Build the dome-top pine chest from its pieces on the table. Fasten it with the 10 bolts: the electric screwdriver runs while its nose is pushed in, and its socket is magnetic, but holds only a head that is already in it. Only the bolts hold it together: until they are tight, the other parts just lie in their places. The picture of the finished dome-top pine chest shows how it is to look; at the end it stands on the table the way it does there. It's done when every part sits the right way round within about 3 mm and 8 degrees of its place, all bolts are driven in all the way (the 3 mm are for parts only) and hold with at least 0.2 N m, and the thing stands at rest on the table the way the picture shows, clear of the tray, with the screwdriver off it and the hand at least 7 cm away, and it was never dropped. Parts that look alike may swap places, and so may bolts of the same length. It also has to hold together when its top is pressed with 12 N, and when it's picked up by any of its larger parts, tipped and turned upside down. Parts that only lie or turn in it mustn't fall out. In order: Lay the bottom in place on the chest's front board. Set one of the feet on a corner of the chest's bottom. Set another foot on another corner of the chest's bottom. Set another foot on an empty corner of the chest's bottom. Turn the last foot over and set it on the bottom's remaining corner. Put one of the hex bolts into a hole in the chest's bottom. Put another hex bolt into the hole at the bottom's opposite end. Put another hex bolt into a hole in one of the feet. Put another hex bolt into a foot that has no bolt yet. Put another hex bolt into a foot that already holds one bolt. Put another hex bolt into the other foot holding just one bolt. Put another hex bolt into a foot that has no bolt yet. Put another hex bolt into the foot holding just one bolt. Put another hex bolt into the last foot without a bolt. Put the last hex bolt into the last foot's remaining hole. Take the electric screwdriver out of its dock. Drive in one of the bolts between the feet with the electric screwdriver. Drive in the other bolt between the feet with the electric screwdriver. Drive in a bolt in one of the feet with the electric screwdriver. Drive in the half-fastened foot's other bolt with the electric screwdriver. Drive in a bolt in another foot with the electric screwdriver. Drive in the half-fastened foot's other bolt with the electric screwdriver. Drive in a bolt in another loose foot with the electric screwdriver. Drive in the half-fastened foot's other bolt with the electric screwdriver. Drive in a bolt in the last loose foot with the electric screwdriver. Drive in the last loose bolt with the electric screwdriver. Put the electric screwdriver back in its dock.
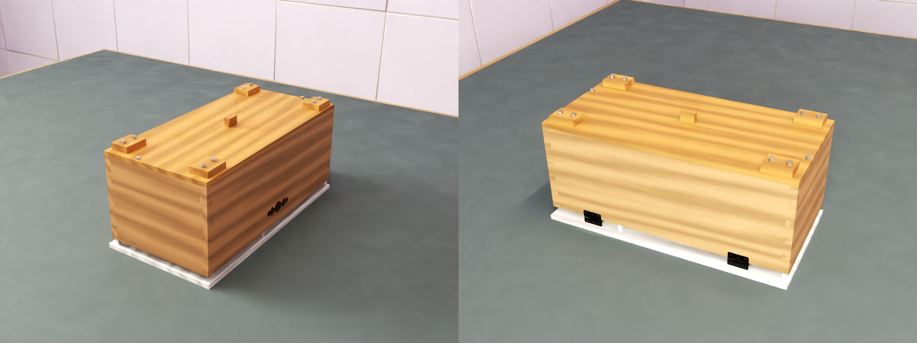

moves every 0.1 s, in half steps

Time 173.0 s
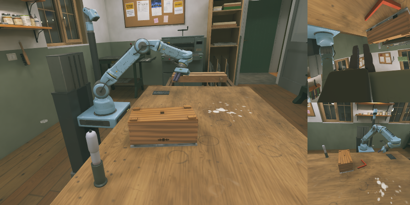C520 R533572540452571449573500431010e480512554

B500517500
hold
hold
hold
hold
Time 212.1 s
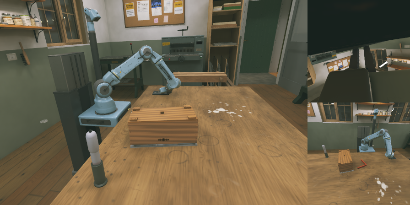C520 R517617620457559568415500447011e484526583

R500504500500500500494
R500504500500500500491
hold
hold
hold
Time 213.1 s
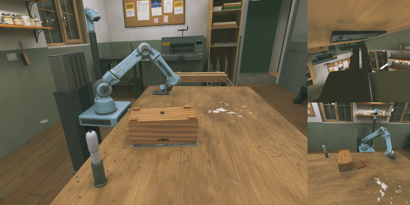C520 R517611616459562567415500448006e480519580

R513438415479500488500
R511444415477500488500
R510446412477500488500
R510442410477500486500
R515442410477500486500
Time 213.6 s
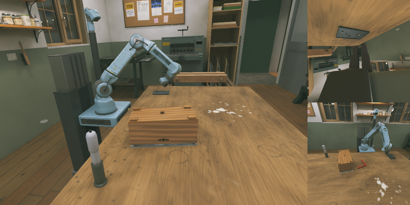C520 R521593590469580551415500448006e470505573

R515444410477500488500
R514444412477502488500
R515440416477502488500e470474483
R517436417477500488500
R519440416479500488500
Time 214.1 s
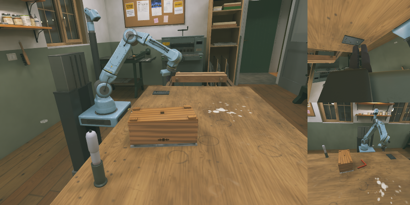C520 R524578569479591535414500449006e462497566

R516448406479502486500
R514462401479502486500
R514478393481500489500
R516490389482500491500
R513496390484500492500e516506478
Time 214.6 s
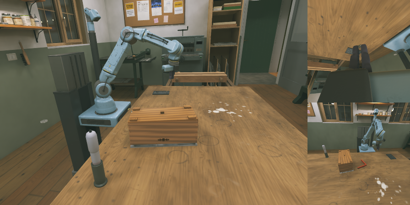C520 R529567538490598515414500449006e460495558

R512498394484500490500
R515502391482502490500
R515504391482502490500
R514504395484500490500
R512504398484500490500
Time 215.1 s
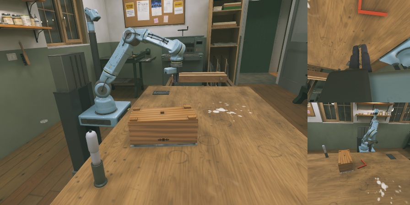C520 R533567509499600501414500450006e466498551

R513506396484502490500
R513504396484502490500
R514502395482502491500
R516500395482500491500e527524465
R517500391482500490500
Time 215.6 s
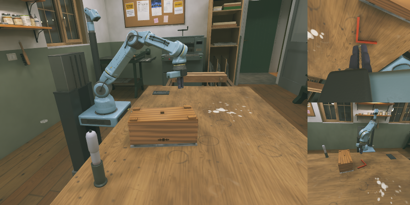C520 R537568480508599485413499450005e473503540

R518504390482500490500
R517510391482502490500
R519518392481502489500
R518516394481500487500
R517512396481500487500
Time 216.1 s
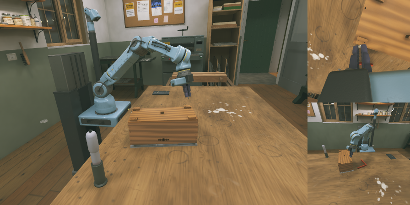C520 R542571450517594469413499451006e479512526

R517512404482502490500
R515516421486502493500
R509522450491500495500
R505522479495500496500
R503512497
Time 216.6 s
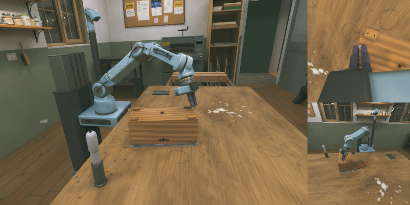C520 R545576432522588459412499452006e482520516

R502506501
hold
hold
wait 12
R500506500
R499520502
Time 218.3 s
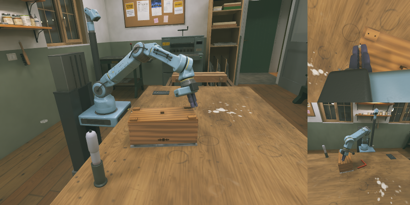C520 R545577432522588459412500452006e483520516

R499530504
R501526504
R504518501
R502512501
R500508500e505504504
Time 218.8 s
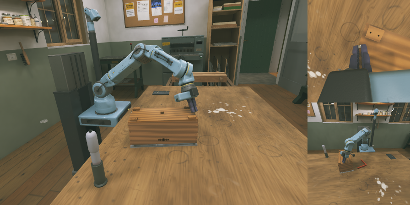C520 R545583433522588459412500452006e484521516

hold
hold
hold
hold
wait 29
R500502500
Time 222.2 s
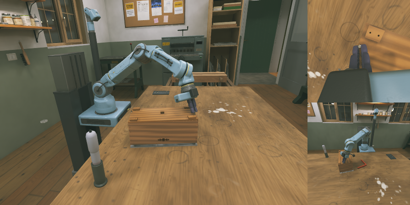C520 R545583433522588459412500452006e484522517

R500504500
R500506500500500500514
R500504500500500500505
hold
hold
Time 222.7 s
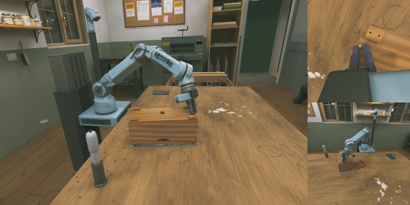C520 R545584433522588459412500452011e484522517

hold
R501498503
R502490505500498500500
R500472511502496501500
R497462533506488502500
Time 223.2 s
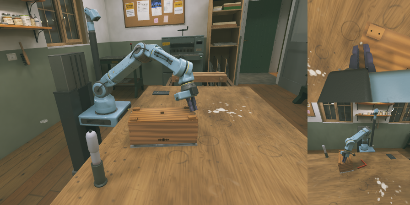C520 R545580435523589460414500450011e484521517

R493466569511474506500
R488476595513462511500
R484480605514456514500
R482484606516456516500
R482488606516456516500
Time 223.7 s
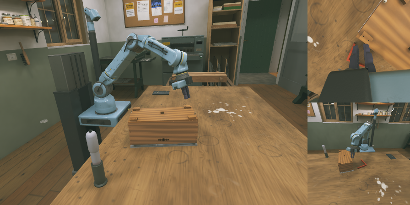C520 R541574461523595481437499422011e473507525

R484490611513456517500
R484492613510458519500e475472542
R482498617509458518500
R478502611509460518500
R477500608507460517500
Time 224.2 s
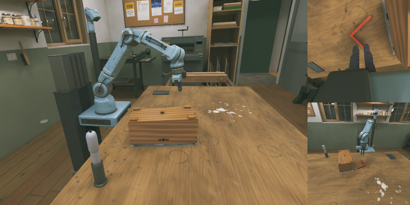C520 R536573491512599496472500404011e465498535

R482498606504460518500
R486498605504462518500
R488500606502462520500
R488498608500462519500
R485498603500462519500
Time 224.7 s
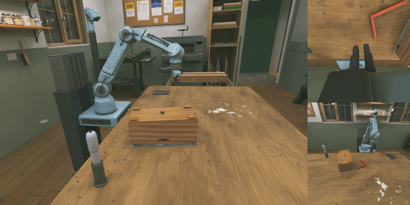C520 R531572521495600499509499400011e461494545

R480500599500462519500
R477504602498462518500
R478504605494462517500e494500547
R481502603494462517500
R482504600494462517500
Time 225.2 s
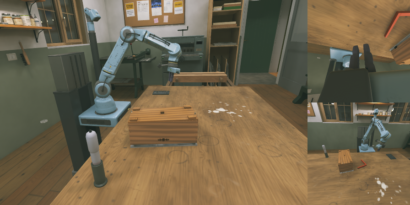C520 R526573546482598491541500409011e459494556

R483506598492460516500
R483512598488458515500
R486524593486454516500
R489536592485452518500
R490542590484450516500
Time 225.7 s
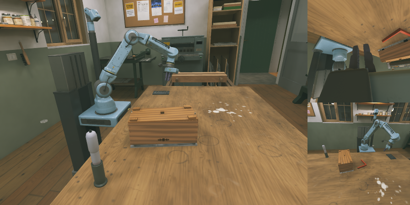C520 R521579575475591468578500437011e462498570

R486544588480448514500
R487544586479448512500e507536577
R489544585478450509500
R488546587478450507500
R490548588477448505500
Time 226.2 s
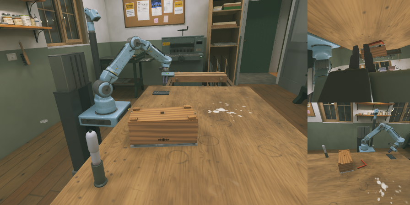C520 R518592599489580441598500482011e463509590

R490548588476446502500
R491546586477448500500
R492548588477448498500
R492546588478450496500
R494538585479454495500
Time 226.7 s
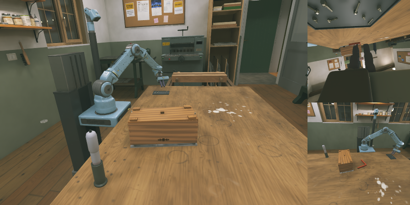C520 R515604623523564427595501531011e458522611

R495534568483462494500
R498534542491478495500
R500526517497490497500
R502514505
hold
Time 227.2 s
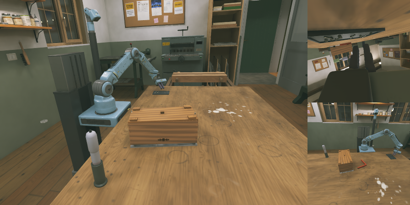C520 R515611631536559428589500545011e455530620

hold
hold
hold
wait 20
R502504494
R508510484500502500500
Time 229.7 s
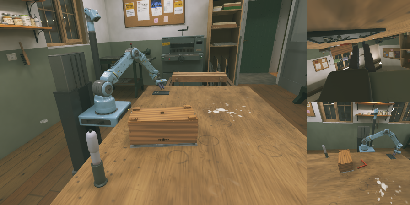C520 R516611630536559428589500545011e455530620

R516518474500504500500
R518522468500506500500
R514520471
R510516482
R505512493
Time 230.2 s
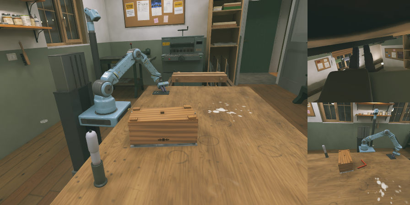C520 R519616624534559427591500542011e459532618

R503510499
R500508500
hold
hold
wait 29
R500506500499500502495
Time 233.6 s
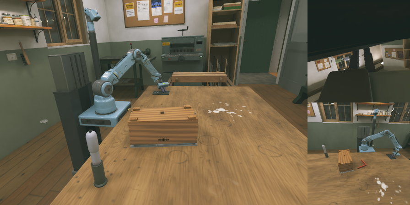C520 R519617623534559426591500542011e459532618

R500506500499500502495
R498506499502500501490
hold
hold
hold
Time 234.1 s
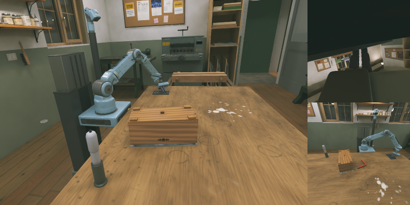C520 R520617624534559427591499542006e459532618

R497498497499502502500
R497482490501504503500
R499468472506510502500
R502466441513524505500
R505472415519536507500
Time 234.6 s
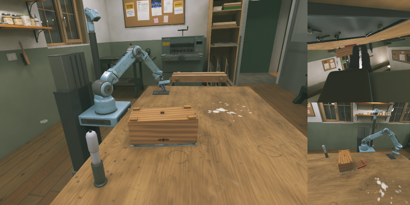C520 R519612617526563427594500533006e461526613

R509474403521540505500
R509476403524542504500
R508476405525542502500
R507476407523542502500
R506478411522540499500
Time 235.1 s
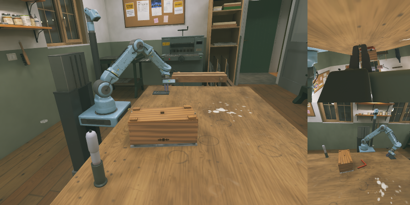C520 R522604588494580440600500491006e468513591

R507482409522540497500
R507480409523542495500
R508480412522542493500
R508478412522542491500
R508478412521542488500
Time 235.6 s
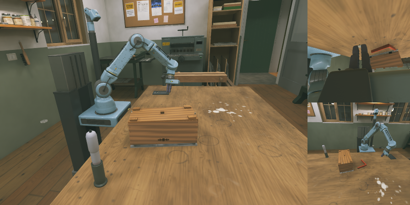C520 R524599563480591464588500453006e470505569

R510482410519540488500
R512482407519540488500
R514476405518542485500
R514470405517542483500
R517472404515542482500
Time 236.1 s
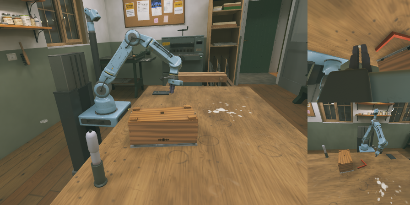C520 R527593540483597485566500425006e467499551

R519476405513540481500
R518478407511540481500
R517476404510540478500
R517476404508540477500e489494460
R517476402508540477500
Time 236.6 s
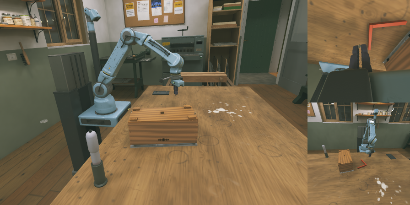C520 R533586512502600500529500404006e464497537

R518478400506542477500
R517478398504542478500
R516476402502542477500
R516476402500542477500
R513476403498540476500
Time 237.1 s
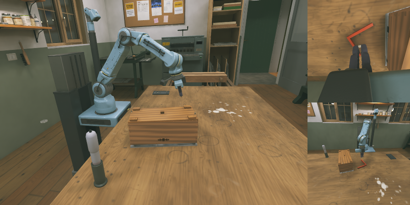C520 R537579484524597498489500401006e462497527

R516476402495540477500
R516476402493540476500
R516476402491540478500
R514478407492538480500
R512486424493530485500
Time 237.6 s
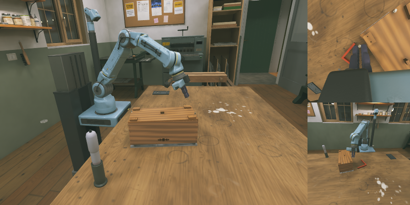C520 R541573458538590480454500411006e463500520

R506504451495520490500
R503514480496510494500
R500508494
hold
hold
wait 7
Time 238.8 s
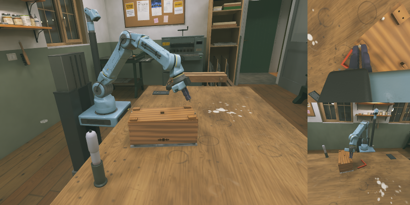C520 R542575453540588475448500414006e465502518

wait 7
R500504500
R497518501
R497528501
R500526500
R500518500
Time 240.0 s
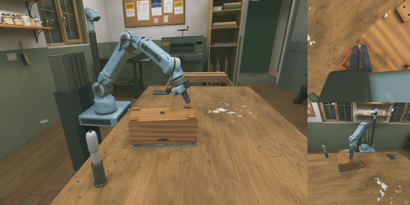C520 R542579453540588475448500414006e466503517

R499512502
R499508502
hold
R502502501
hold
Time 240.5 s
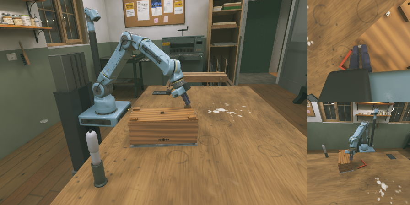C520 R542581454540588475448500415006e466503517

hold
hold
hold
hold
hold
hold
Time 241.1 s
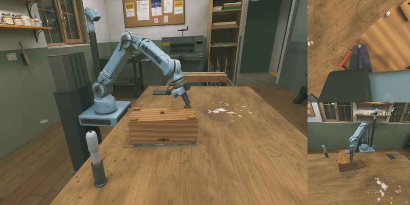C520 R542581454540588475448500415006e466503517

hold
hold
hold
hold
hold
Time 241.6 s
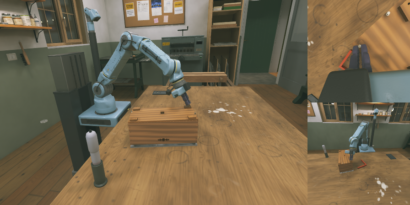C520 R542581454540588475448500415006e466503517

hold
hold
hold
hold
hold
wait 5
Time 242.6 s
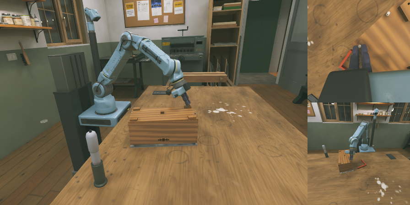C520 R542581454540588475448500415006e466503517

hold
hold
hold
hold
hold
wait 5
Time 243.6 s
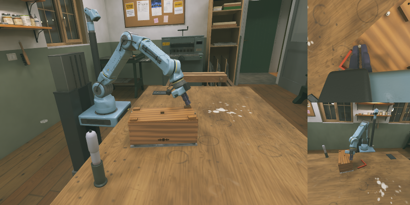C520 R542581454540588475448500415006e466503517

R499504502
R499506502500500500514
R500506500502500501505
hold
hold
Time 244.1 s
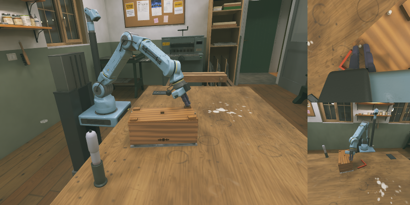C520 R542582454540588476448500415011e467504517

hold
R499500502
R501496504
R502484507
R500472511501502503500
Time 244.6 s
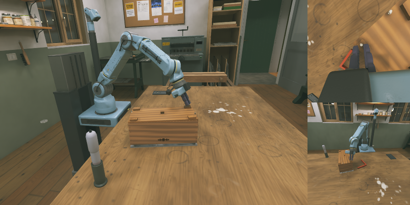C520 R542581455540588476448500415011e466503518

R494482542505510510500e507492545
R487502580511518517500
R482516600514520520500
R477520602516522521500
R477520602516522521500
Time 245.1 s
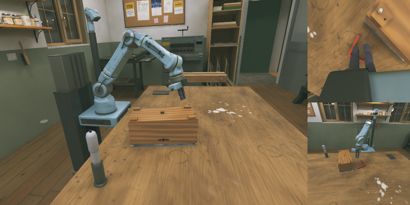C520 R538581474524595480436500424011e468500533

R479520603517522519500
R479522603519524519500
R478524605519524517500
R478524605519522517500
R480522605522522516500
